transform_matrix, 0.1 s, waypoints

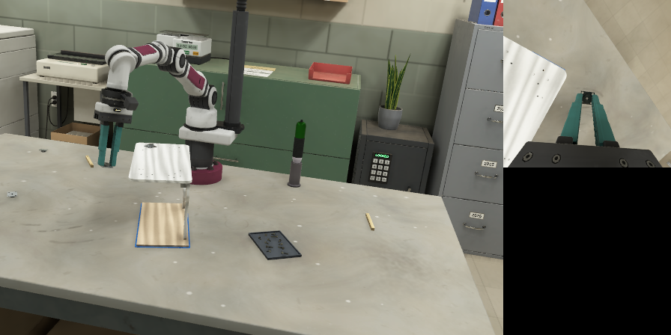R 584 -73 225, 18 -5 -98, 68 -72 16, 17. Camera 1778 473 669, -94 -15 -32, -19 98 9
matrix: 0.710 0.679 0.183 0.584 0.697 -0.715 -0.050 -0.073 0.097 0.163 -0.982 0.225; gripper: 0.017

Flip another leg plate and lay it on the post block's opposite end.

matrix: 0.651 0.729 0.209 0.592 0.749 -0.662 -0.027 -0.022 0.119 0.174 -0.978 0.249; gripper: 0.010
